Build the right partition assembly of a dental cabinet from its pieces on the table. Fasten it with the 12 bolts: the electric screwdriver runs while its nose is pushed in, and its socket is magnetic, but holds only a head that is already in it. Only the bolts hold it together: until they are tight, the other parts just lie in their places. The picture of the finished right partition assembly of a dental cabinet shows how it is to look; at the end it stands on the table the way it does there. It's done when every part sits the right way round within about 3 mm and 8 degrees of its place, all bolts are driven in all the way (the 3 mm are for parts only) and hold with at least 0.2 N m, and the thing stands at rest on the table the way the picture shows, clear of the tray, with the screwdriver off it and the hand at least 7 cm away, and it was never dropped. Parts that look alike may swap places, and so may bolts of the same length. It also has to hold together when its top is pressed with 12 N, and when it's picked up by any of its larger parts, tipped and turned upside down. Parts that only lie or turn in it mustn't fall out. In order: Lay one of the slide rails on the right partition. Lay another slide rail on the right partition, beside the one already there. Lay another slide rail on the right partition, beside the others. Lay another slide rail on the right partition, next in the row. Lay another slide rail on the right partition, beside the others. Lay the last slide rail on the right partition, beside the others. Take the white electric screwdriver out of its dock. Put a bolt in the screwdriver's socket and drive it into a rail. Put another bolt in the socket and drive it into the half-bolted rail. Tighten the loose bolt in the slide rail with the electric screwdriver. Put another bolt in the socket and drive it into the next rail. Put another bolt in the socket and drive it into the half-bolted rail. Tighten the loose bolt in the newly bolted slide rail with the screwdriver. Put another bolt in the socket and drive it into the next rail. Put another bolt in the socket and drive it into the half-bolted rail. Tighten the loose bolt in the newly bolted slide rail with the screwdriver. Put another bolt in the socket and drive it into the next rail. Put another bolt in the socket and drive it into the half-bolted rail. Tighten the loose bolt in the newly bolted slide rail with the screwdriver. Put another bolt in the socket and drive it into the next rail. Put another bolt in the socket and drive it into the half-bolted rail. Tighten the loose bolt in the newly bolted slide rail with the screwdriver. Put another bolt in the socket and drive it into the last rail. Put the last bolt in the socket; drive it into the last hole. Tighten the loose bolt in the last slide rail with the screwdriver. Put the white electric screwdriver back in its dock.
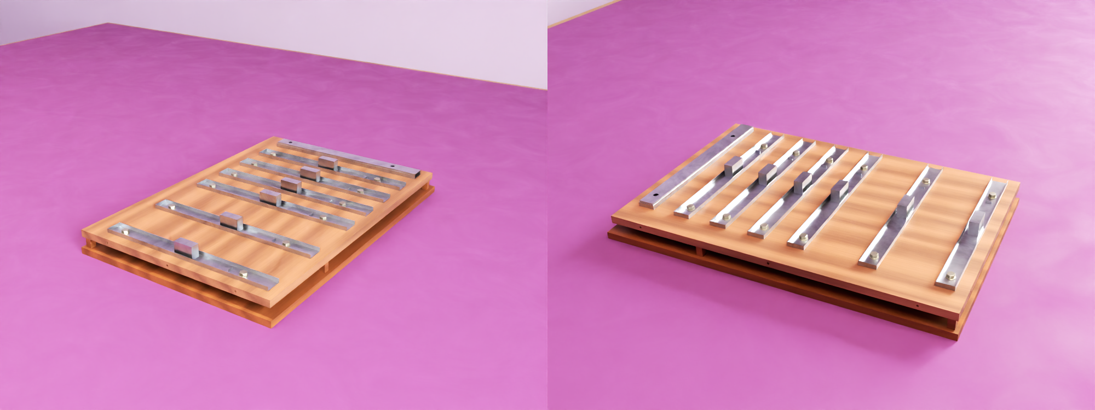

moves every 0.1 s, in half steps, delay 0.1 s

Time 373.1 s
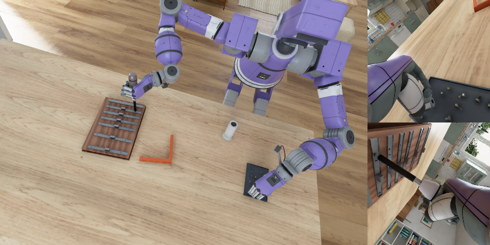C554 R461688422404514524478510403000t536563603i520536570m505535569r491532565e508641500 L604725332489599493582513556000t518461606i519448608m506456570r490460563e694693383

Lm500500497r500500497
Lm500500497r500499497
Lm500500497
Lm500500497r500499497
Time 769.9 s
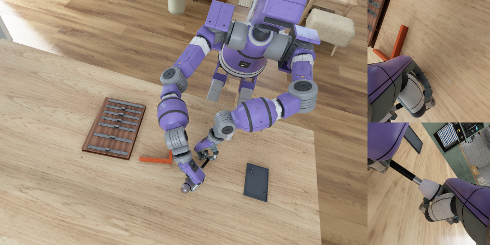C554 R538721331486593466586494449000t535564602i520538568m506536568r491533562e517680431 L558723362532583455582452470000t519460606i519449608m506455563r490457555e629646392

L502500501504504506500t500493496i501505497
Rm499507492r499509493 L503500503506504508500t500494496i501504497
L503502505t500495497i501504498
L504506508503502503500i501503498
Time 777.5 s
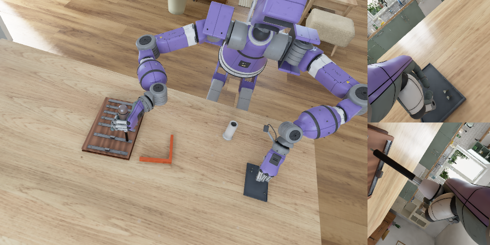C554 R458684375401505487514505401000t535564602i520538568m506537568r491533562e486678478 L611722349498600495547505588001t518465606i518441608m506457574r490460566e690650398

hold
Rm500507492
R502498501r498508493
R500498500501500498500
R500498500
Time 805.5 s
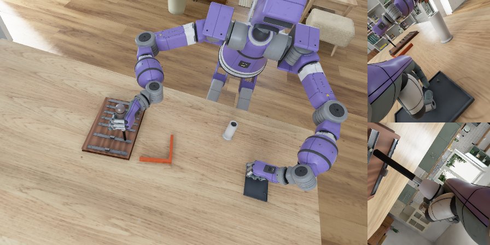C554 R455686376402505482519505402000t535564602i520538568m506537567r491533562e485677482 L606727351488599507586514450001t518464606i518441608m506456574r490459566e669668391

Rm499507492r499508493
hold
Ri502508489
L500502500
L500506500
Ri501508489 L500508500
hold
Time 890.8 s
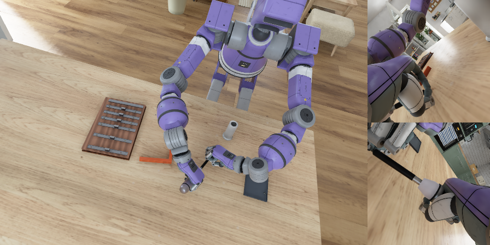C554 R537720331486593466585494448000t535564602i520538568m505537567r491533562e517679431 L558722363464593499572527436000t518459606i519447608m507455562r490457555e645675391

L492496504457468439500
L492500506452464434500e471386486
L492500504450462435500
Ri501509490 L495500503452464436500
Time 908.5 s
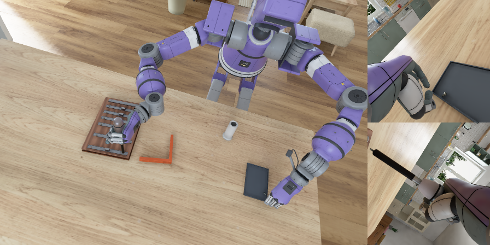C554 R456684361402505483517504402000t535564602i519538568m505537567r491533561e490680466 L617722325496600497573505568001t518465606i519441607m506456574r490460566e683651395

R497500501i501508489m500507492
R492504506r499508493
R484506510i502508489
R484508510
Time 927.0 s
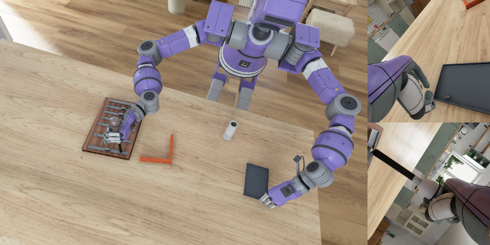C554 R453686362403505478522504403000t535564602i520538568m505537567r491533561e488679470 L614722324495600499595505530001t517465606i518441608m506457574r490460566e675660392

L497502508500540500500
L498502506500534500500
L501502504500526500500
L501502503500514500500
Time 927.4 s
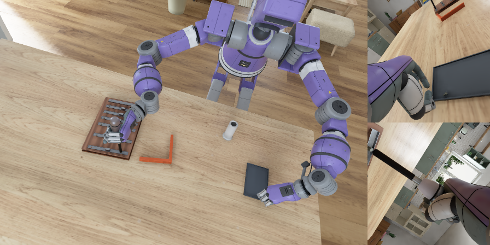C554 R453686362403505478522504403000t535564602i520538568m505537567r491533561e488679470 L614722325494600500599505509001t517465606i518441608m506457574r490460566e667664391

L502500501500506500500
L500500500
hold
hold
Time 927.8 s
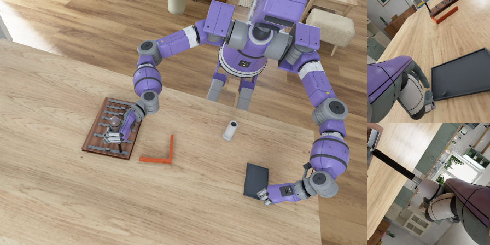C554 R453686362403505478522504403000t535564602i520538568m505537567r491533561e488679470 L614722325494600500600506506001t517465606i518441608m506457574r490460566e666664390

Rr499509494
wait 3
Rr499508493
hold
hold
Ri500508489
hold
Rm501507493
hold
hold
Ri501508489
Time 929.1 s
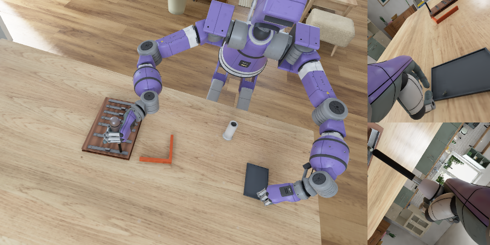C554 R453686362403505478522504403000t535564602i520538568m505537567r491534562e488679470 L614722325494600500600505506001t517465606i518441608m506457574r490460566e666664390

Rm500507492
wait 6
Ri502508489r500508493
Rm499507492
hold
hold
hold
L501500503t500498500i500502500
Rm500507492r499508493 L507506511500494500500t500495500i500505500
Ri501508489 L516512522500488500500e559492513
L522514530500484500500i500505500
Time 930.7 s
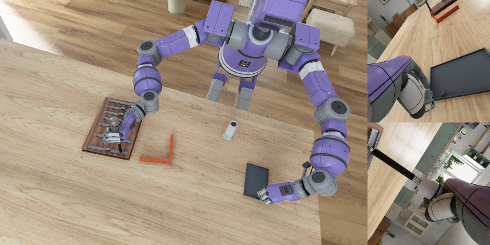C554 R453686362403505478522504403000t535564602i520538568m505537567r491534562e488680470 L615724327495600500599505510000t517461606i519445608m506457574r490460566e672663392

L520512530500484500500t500497500i500505499
L513514519500490500500
L504514506t500497500i500503499
L497510501t501499499i501503499m500499499r500500499
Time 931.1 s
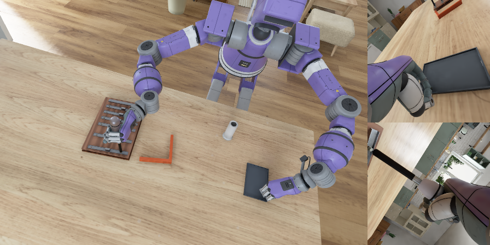C554 R453686362403505478522504403000t535564602i520538568m505537567r491534562e488680470 L618727331495600499598505518000t517459607i519447608m506457574r490460566e681663394

L496506501t501498498i501504498m500500497r500500497
L493504502t501498498
L489504501m500500497r500500497
L485502501m500500497r500500497
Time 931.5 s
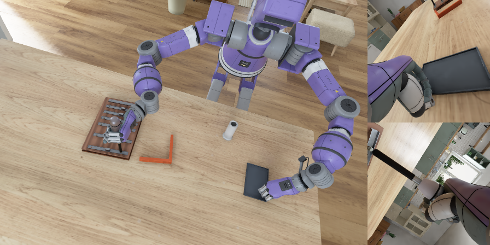C554 R453686362403505478522504403000t535564602i520538568m505537567r491534562e488680470 L616727331495600499598505518000t518460606i520449607m506457571r490460563e680663394

Ri500509490 L485502501m500500497
L485502501m500500497r500499497
L485502501
L487502502m500499498
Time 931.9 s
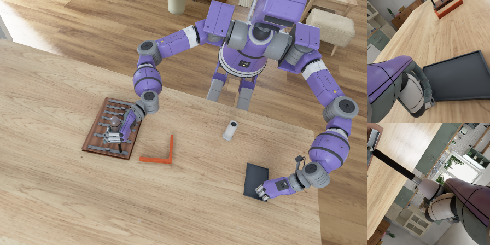C554 R453686362403505478522504403000t535564602i519538568m505537567r491534562e488680470 L613727332495600500598505518000t518460606i520449607m506457567r490459560e678664393

Ri501508489 L489502503r500499499
L493498502
Rm501507492 L496492501
L499484489t500499499i500500499m500500501r500500501
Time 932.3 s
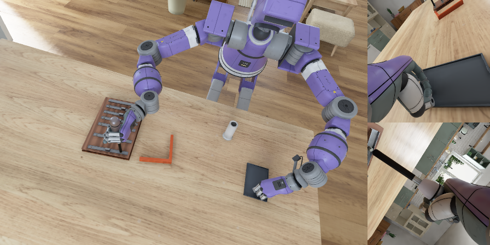C554 R453686362403505478522504403000t535564602i520538568m505537567r491534562e488680470 L611727332495600500598505518000t518460606i520449608m506456566r490458559e677663393

L501480477t500502500i499496500m500501505r500501504
Ri502508489 L501482471t500504500i499493500m500500505r500501506
L499484470t500505501m500499504
L500490481m500500502r500501504
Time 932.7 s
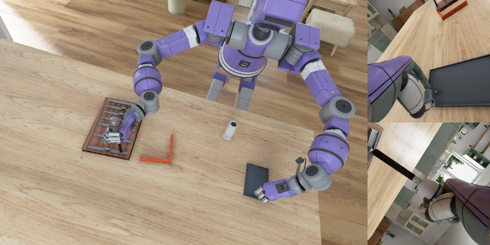C554 R453686362403505478522504403000t535564602i520538568m506537567r491534562e488680470 L611723327495600500598505518000t518463606i519443607m506456571r490459564e672663391

Lm500500502
Ri501508489m499507491
Lm500500502
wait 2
Rm500507492
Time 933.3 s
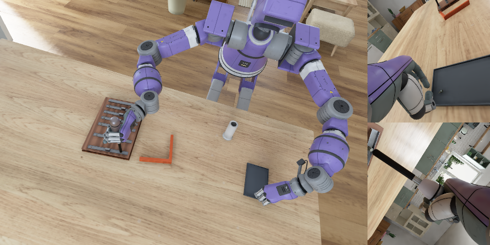C554 R453686362403505478522504403000t535564602i520538568m505537567r491534562e488680470 L611722326495600500598505518001t517465607i519441608m506456574r490460566e671663391

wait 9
Ri500508489
hold
hold
hold
Ri501508489
hold
hold
L503496499500498500500
L503492499501494498500
L504486499501490496500
L506480500501486496500
L508478501501482496500e522470503
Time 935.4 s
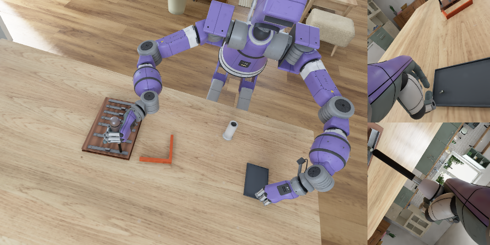C554 R453686362403505478522504403000t535564602i520538568m505537567r491534562e488680470 L612720325497600500597503523001t517465607i519441608m506456574r490460566e673660391

Rr499508492 L508478501499482496500
Ri502508489 L506484502501488496500
L504490501501494498500
Rr499508493
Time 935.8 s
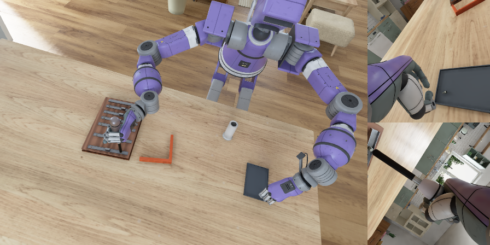C554 R453686362403505478522504403000t535564602i520538568m505537567r491533561e488680470 L613716326500600500594500534001t517465607i519441608m506456574r490460566e676655392

hold
hold
hold
Ri501508489
hold
hold
hold
hold
hold
Rm500507493
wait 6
Rr500509494
Ri500508489
hold
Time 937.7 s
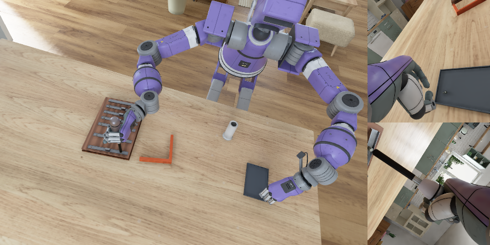C554 R453686362403505478522504403000t535564602i520538568m505537567r491534562e488680470 L613716326500600500594500534001t517465607i519441608m506456574r490460566e676655392

hold
Rr499508493
hold
Ri501508489
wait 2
Rm501507492
hold
L500500500503496499500
Rm500507492 L500500500503492497500
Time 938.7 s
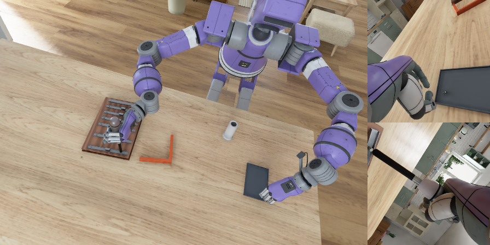C554 R453686362403505478522504403000t535564602i520538568m506537568r491534562e488680470 L614716326500600501594500535001t517465607i519441608m506456574r490460566e676655392

L499500502504484495500
Ri502508489 L499500504504474495500
L500500506502462494500
Rr499508492 L502500507501452492500
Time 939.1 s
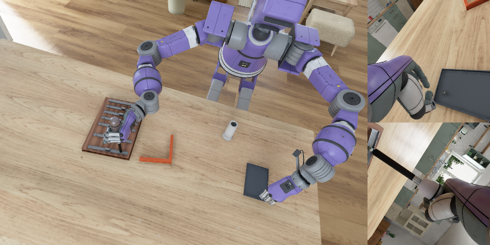C554 R453686362403505478522504403000t535564602i520538568m506537567r491534562e488680470 L613716326504600504585495552001t517465607i519441608m506456574r490460566e677651392

L502500507500446494500e504448506
L501500509497444495500
Rm499507492 L501502511495444496500e494456504
Re502492501 L501500511492444499500e497478503
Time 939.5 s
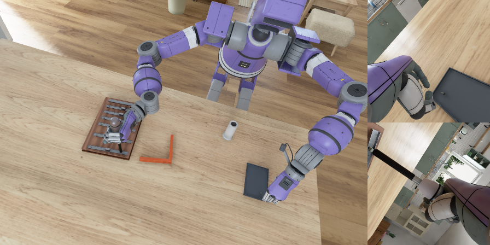C554 R453686362403505478522504403000t535564602i520538568m506537567r491533561e488680470 L614717328507600504558493581001t517465607i519441608m506456574r490460566e677641393

L501502511493446502500
Ri501509490 L501502509492448504500e498506499
Re500500500 L501506509492446506500
Rr499508493 L502502507492446506500e493514496
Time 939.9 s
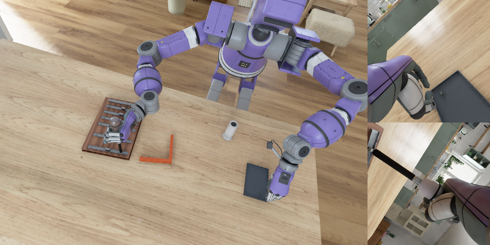C554 R453687362403505478522505403000t535564602i520538568m505537567r491534561e488680470 L615718330504600501522499598001t517465607i519441608m506456574r490460566e677641393

Re502490501 L500498506494446506500
Ri501508489 L504512512499446504500
L500500506497446503500
L503510511500446500500
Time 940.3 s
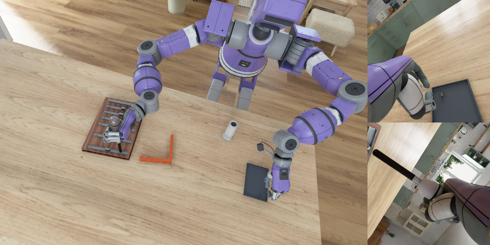C554 R453686362403505478522504403000t535564602i520538568m505537567r490534562e489679470 L615718332501600498482502598001t517465607i519441608m506456574r490460566e672642391

Rm500507492 L499502508498444499500
L499502510498444499500
L501504511499444497500
Rr500508493 L501504509501446498500
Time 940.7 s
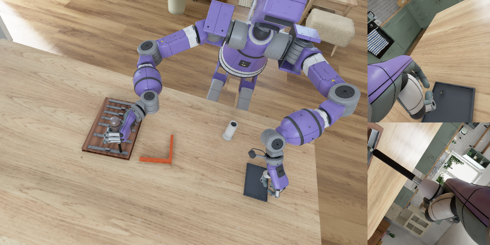C554 R453686362403505478522504403000t535564602i520538568m505537567r490533562e489679470 L615719334502600497444504583001t517465607i519441608m506456574r490460566e663645389

L499504508500446500500e449510494
L501504509500446500500
Rm501507492 L501506509499446497500
L501512509501446498500e446516499
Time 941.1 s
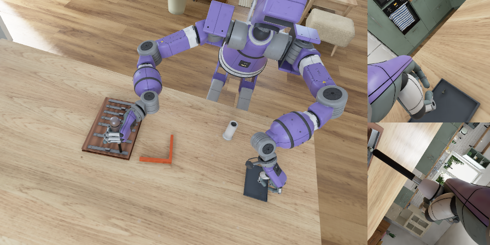C554 R453686362403505478522504403000t535564602i520538568m506537567r491534562e488680470 L615720336504600498413504549001t517465607i519441608m506456574r490460566e652648388

L499512508501452498500
L500510506499458497500
L501508504501470498500
Rm500507491 L499504502500482500500
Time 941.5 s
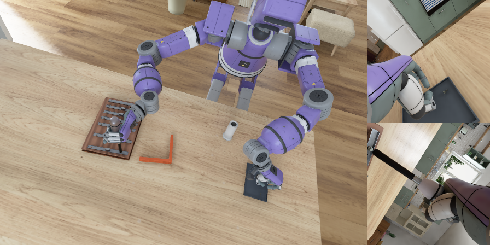C554 R453686362403505478522504403000t535564602i520538568m506537567r491534562e488680470 L615722337505600499403505523001t518465607i519441608m506456574r490460566e643652389

L499504502500492500500
Ri500508489
Rm499507492
Rr499508494
hold
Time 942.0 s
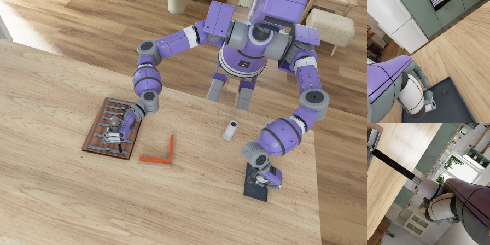C554 R453686362403505478522504403000t535564602i520538568m505537567r490534562e488680470 L615722337505600499402505521001t517465607i519441608m506456574r490460566e642653389

hold
Ri501508489
hold
Rr499508493
hold
Rm500507492
hold
hold
Ri502508489
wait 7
Rm501507492
L499500497
L497502495499498497500
Ri501508490m500507492 L496506492
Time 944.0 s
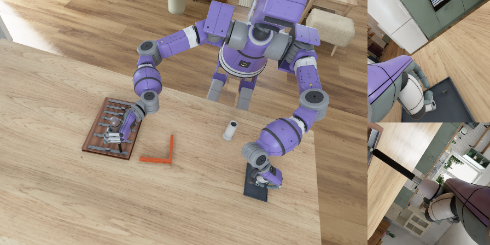C554 R453686362403505478522504403000t535564602i520538568m506537567r490534562e488680470 L615723337506600499402506521001t517465607i519441608m506456574r490460566e641653389

L494506492499500497500
L495506490499502497500
L494506492499502496500
L496506492
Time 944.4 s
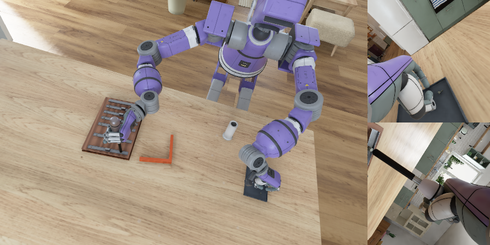C554 R453686362403505478522504403000t535564602i520538568m506537567r490534562e488680470 L614724335508600499403508521001t518465607i519441608m506456574r490460566e637655389

L494506492499500497500
Ri500508489r500508493 L495506490499500497500
Rm499507492 L494506492499500496500
L494504492
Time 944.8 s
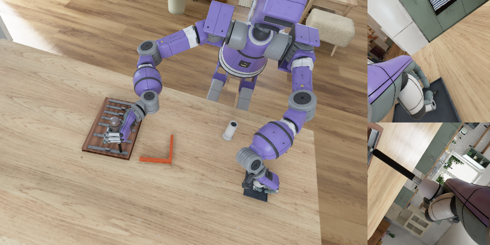C554 R453686362403505478522504403000t535564602i520538568m506537567r491534562e488680470 L612725333511599498403511521001t517465607i519441608m506456574r490460566e633658391

L494504492499500497500
L496506492499500497500
L496506492499500497500
Ri501508489m500507492 L497506491499500497500
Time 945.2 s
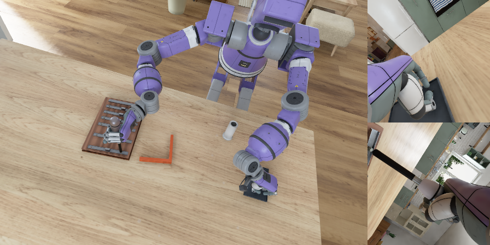C554 R453686362403505478522504403000t535564602i520538568m505537567r491534562e488680470 L612726331512599498403513521001t518465607i519441608m506456574r490460566e628661392

hold
Rr499508493 L499504497
L500504500
L499506502
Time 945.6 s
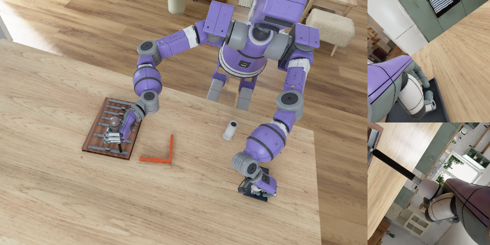C554 R453686362403505478522504403000t535564602i520538568m505537567r491534562e488680470 L611727330513599498403513521001t517465607i519441608m506456574r490460566e626662393

L500504500
Ri502508489 L500504500
L502504501
L502506501
L500500500
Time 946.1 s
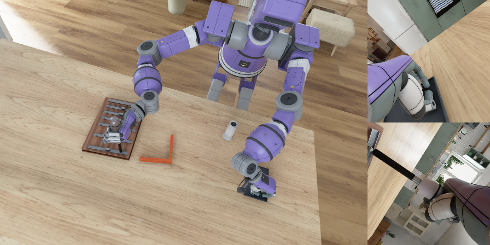C554 R453686362403505478522504403000t535564602i520538568m505537567r491534562e488680470 L611728330513599497403513521001t517465606i519441608m506456574r490460566e626663393

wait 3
Ri501508489
hold
Rm501507492
L502500501
L502502501
Rm500507492
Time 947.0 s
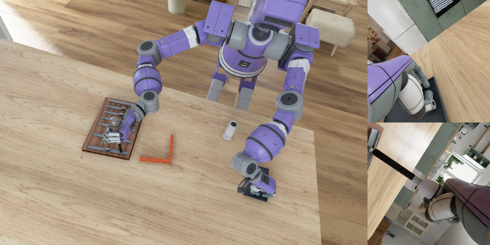C554 R453686362403505478522504403000t535564602i520538568m506537567r491534562e488680470 L611728330513599497403513521001t518465606i519441608m506456574r490460566e626663393

Lt500499500i500501500
Lt500496500i500505500
hold
Li501505500
Li501504500
Ri500508489 Lt500498501
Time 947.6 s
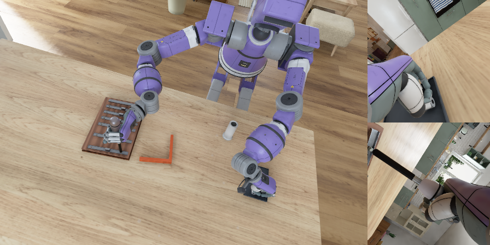C554 R453686362403505478522504403000t535564602i520538568m506537567r491534562e488680470 L611728330513599498403513521000t518461606i519446608m506456574r490460566e626663393

Rm499507492 Lt500497501
L500498500t500500499i500501499
L500494500t500498498i500504497m500500498r500500498
L502488501t501497497i501505496m500500497r500500497
